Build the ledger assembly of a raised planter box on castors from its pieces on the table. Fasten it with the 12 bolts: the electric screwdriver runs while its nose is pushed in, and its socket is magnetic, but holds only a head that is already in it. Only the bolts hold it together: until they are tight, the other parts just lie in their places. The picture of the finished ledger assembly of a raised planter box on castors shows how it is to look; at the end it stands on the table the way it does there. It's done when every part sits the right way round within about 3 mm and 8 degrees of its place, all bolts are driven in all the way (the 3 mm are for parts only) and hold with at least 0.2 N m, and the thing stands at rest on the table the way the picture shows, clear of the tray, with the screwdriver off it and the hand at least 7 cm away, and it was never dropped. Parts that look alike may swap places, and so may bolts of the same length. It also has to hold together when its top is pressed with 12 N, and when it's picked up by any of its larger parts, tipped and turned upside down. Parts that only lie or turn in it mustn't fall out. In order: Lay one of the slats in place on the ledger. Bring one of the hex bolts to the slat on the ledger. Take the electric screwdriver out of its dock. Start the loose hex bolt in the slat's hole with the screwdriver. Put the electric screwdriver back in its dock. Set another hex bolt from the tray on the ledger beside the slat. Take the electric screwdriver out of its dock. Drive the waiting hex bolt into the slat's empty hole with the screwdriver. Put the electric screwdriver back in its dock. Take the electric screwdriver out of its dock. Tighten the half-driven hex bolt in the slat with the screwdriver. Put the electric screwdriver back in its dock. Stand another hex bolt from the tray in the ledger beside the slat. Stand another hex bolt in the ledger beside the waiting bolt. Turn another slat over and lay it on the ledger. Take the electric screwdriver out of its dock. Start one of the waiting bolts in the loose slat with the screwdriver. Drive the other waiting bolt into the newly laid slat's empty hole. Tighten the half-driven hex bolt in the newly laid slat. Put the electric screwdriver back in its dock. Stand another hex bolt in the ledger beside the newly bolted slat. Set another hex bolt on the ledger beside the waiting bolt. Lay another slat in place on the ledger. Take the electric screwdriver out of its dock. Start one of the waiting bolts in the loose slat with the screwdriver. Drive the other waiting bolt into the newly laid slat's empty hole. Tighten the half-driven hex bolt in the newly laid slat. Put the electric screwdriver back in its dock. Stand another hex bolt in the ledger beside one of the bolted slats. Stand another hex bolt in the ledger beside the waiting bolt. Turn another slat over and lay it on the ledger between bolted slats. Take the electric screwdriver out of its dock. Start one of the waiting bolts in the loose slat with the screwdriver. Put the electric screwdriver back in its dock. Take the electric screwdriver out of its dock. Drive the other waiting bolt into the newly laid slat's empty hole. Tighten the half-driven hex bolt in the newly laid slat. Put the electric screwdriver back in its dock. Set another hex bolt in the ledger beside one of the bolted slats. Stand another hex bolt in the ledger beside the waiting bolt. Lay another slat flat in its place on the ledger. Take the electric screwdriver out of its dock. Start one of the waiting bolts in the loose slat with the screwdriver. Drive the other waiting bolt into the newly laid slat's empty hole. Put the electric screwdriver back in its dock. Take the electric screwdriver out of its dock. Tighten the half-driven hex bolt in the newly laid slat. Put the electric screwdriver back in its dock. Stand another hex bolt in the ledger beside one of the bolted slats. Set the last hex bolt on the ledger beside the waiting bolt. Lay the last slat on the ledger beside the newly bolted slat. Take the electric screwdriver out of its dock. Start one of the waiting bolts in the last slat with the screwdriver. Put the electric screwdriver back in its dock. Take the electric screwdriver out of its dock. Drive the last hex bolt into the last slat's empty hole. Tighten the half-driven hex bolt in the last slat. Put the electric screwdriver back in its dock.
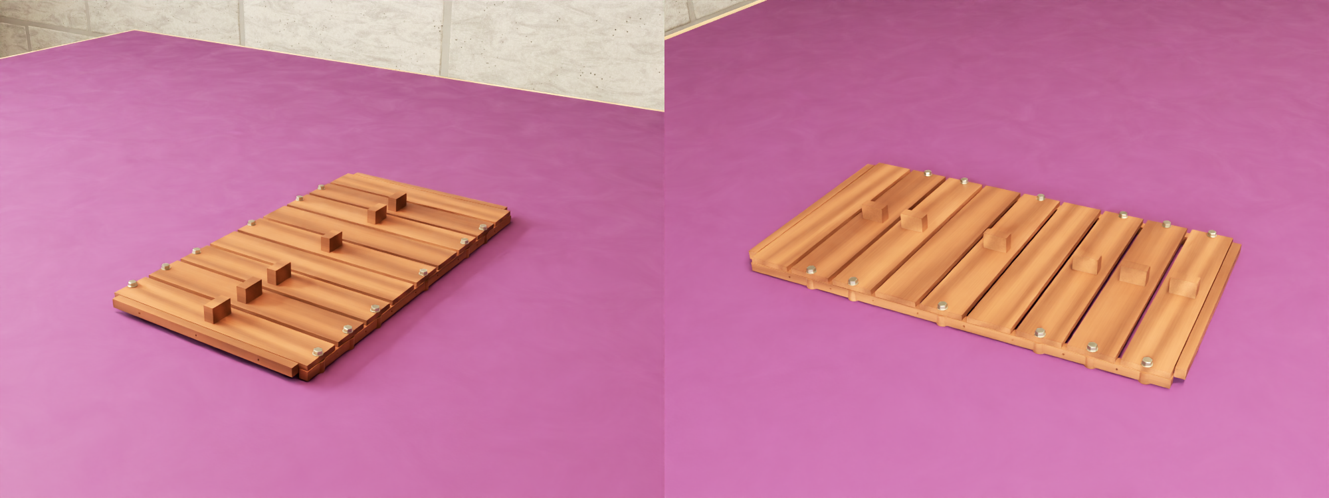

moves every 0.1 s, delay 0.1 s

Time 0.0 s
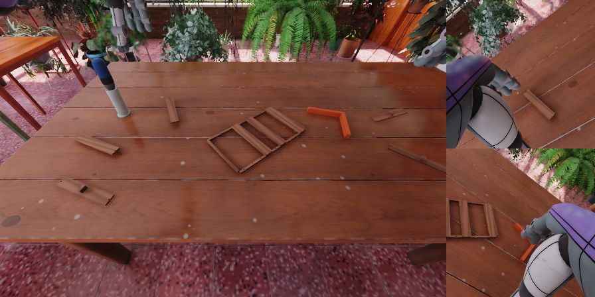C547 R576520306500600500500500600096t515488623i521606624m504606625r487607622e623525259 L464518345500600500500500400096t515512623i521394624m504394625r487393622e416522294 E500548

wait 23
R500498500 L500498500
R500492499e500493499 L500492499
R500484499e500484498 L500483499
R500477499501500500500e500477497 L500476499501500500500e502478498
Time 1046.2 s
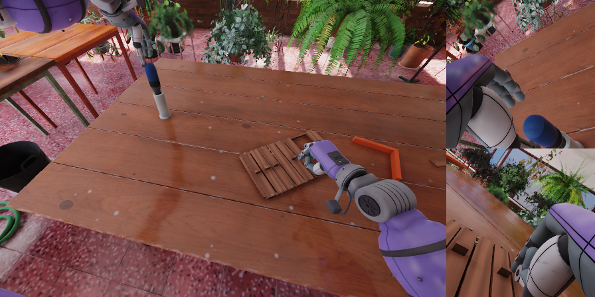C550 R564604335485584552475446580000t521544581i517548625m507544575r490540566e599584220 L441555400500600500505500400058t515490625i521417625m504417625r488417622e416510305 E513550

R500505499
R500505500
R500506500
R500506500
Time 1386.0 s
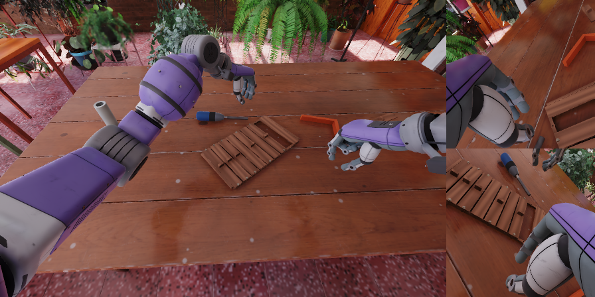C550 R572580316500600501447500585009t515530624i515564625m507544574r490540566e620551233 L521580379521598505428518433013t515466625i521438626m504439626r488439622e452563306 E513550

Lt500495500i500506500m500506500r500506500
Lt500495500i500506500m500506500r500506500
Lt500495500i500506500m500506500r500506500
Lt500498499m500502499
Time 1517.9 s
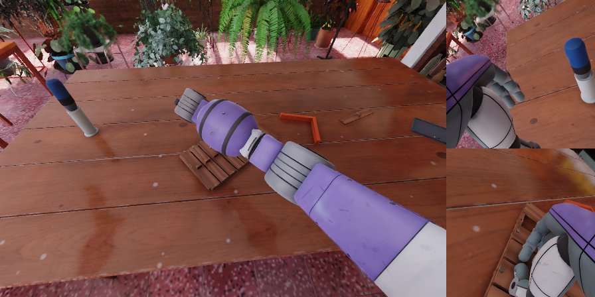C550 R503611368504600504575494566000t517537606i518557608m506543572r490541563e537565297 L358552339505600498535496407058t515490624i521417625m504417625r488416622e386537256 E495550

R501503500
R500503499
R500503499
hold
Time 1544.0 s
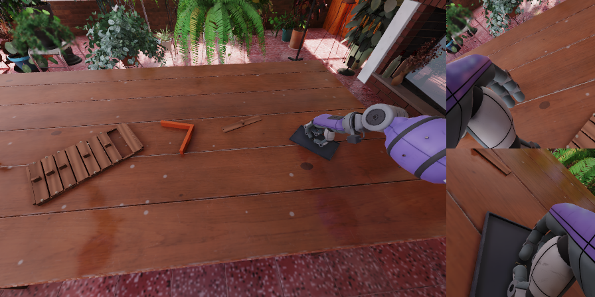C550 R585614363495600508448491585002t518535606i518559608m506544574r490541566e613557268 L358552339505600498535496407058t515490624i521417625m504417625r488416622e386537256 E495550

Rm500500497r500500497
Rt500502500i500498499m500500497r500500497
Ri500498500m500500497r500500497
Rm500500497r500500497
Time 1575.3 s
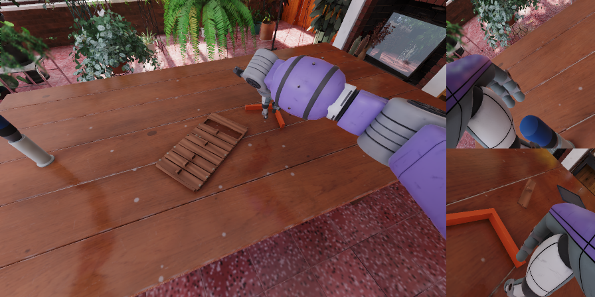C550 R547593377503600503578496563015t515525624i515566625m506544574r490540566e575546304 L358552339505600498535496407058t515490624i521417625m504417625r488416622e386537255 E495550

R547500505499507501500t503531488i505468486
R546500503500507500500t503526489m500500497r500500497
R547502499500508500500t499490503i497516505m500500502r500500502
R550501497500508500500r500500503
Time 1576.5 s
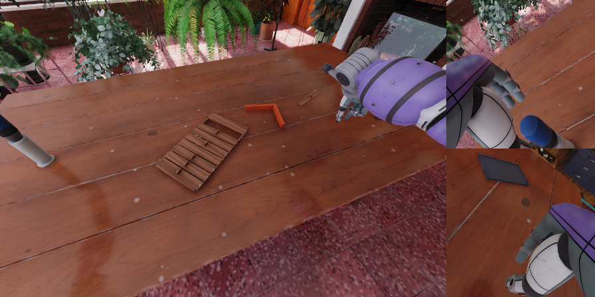C550 R610594371501600501595499532010t515529625i516564625m506544574r490540566e602542290 L358553339505600498535496407058t515490624i521417625m504417625r488416622e386538255 E495550

R545501488500507501500
R543500488500507500500
R534501491500505500500
R524501493500504500500
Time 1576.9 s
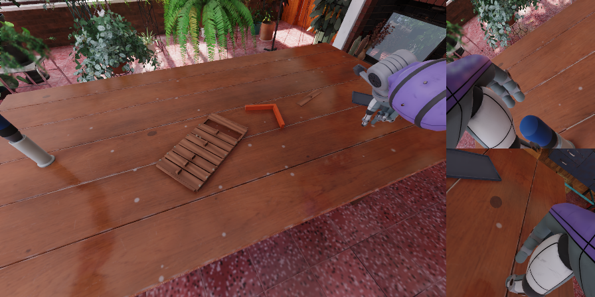C550 R629595366500600500597500523009t515529625i516564625m506544574r490540566e607541285 L358553339505600498535496407058t515490624i521417625m504417625r488416622e386538255 E495550

R513501496
hold
R500500500
hold
hold
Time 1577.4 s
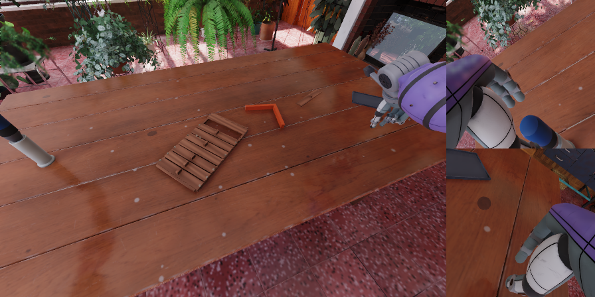C550 R633595365500600500598500520009t515529625i516564625m506544574r490540566e608541284 L358553339505600498535496407058t515490624i521417625m504417625r488416622e386538255 E495550

B500499501
B500495505
B500491509
B500486514
B500482518
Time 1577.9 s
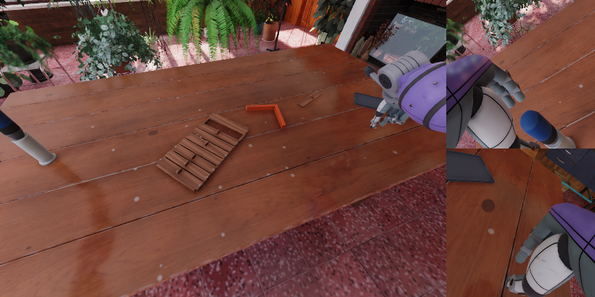C550 R634595365500600500598500520009t515529625i516564625m506544574r490540566e608541283 L358553339505600498535496407058t515490624i521417625m504417625r488416622e386538256 E495550

B501479522
B501475526
B501472529
B501469531
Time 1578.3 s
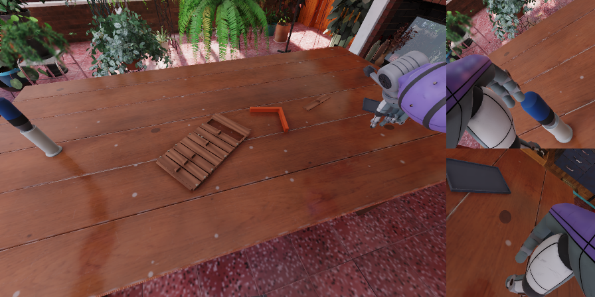C550 R634595365500600500598500520009t515529625i516564625m506544574r490540566e608541283 L358553339505600498535496407058t515490624i521417625m504417625r488416622e385538257 E495550

B501467534
B501465536
B501464538
B501462540
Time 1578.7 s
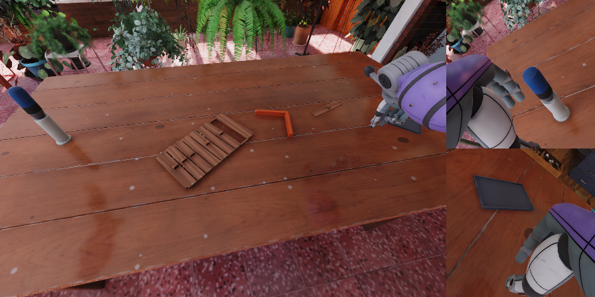C550 R634595365500600500598500520009t515529625i516564625m506544574r490540566e608541282 L358553339505600498535496407058t515490624i521417625m504417625r488416622e385538257 E495550

B502462539
B502462539
B501463538
B501463538
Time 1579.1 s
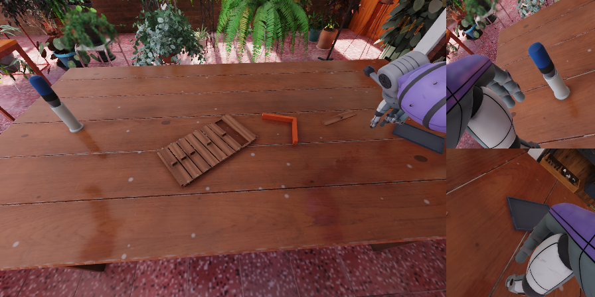C550 R633595365500600500598500520009t515529625i516564625m506544574r490540566e608541284 L358553339505600498535497407058t515490624i521417625m504417625r488416622e386538255 E495550

B501464537
B501467535
B501469532
B501471530
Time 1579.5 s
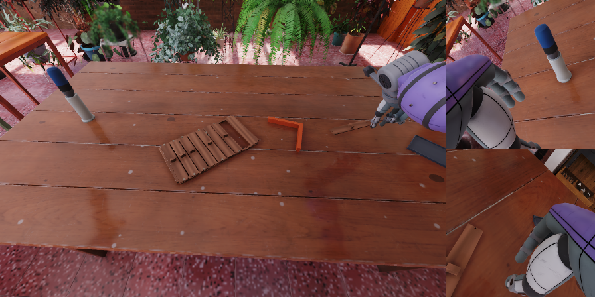C550 R633595365500600500598500520009t515529625i516564625m506544574r490540566e607541282 L358553339505600498535497407058t515490624i521417625m504417625r488416622e385538257 E495550

B501474526
B501478523
B500481520
B500485515
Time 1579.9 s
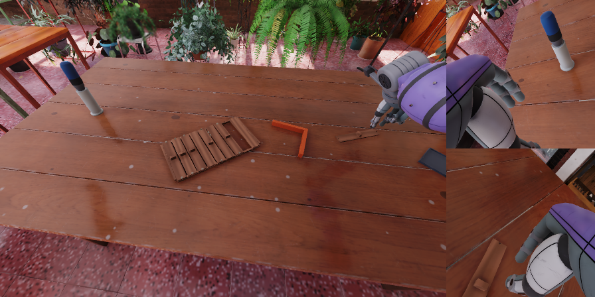C550 R633595365500600500598500520009t515529625i516564625m506544574r490540566e608541283 L358553339505600498535497407058t515490624i521417625m504417625r488416622e385538256 E495550

B500489511
B500494506
hold
hold
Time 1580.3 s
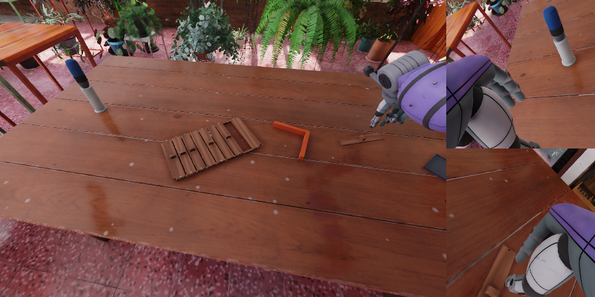C550 R633595365500600500598500520009t515529625i516564625m506544574r490540566e608541284 L358553339505600498535496407058t515490624i521417625m504417625r488416622e386538255 E495550

hold
hold
hold
hold
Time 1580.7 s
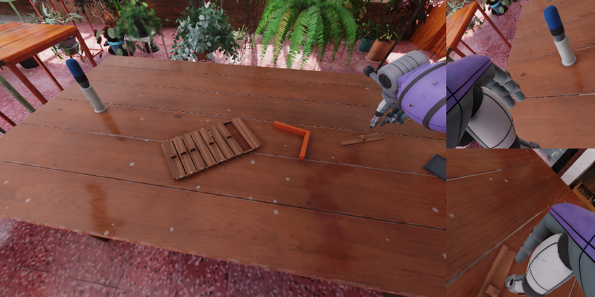C550 R633595365500600500598500520009t515529625i516564625m506544574r490540566e608541284 L358553339505600498535496407058t515490624i521417625m504417625r488416622e386538255 E495550

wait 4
E499500
E487500
E466500
E448500
E448500
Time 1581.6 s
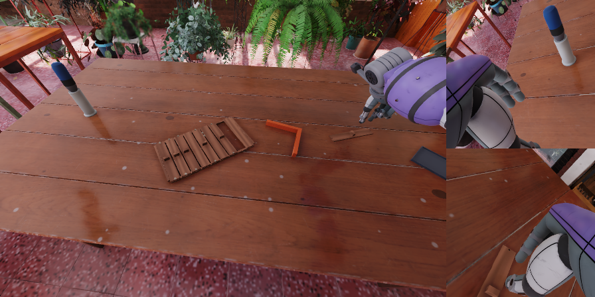C550 R623595374500600500596500527009t515529625i516564625m506544574r490540566e604541292 L351553328505600498542496410058t515490624i521417625m504417625r488416622e385538246 E490550

hold
hold
hold
hold
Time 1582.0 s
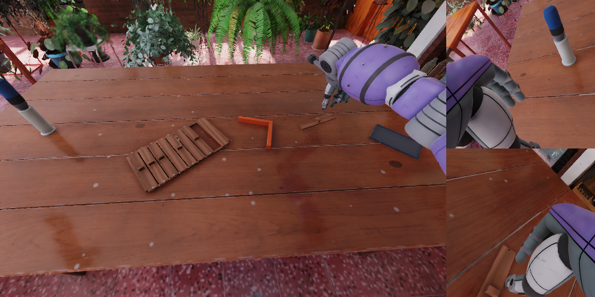C550 R601595391500600500591500542009t515529625i516564625m506544574r490540566e595541306 L339553304505600499556496417058t515490624i521417625m504417625r488416622e384538229 E482550

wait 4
R500497500
R500492500
R500499501
R499515501
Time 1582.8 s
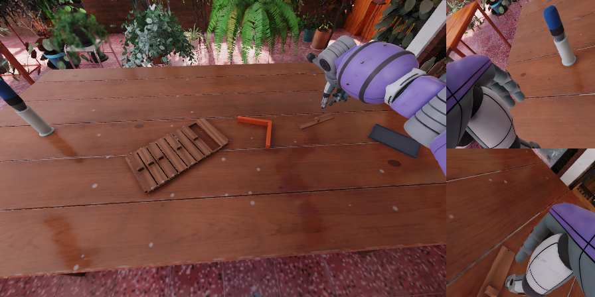C550 R600593391500600500591500542009t515529625i516564625m506544574r490540566e595540306 L338553303505600499556496417058t515490624i521417625m504417625r488416622e384538228 E482550

R499524501
R499521502
R500513501
R499505500
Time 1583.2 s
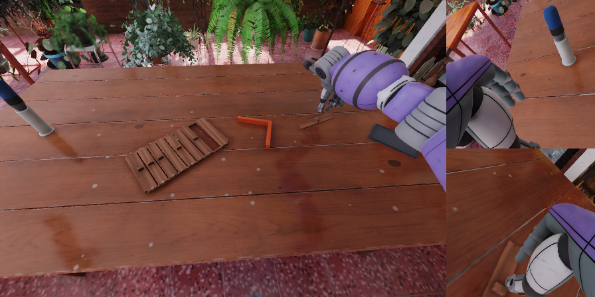C550 R600600392500600500591500542009t515529625i516564625m506544574r490540566e592543307 L338553303505600499556496417058t515490624i521417625m504417625r488416622e384538228 E482550

hold
hold
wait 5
R500497500
R500491499
